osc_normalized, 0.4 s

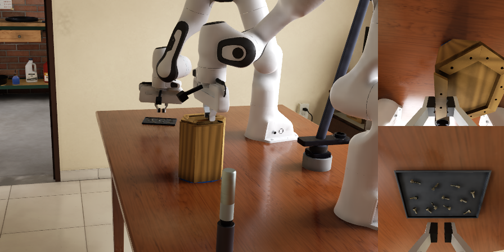R 430 -653 50, 0 0 -100, 95 -32 0, 10. L 422 53 221, 0 0 -100, 11 -99 0, 16. Camera 860 1435 626, -25 -92 -29, -97 25 3

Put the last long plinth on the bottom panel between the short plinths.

[0.000, 0.000, 0.000, 0.000, 0.000, 0.000, 0.75, 0.011, -0.003, -0.040, 0.009, -0.019, 0.004, 1.00]
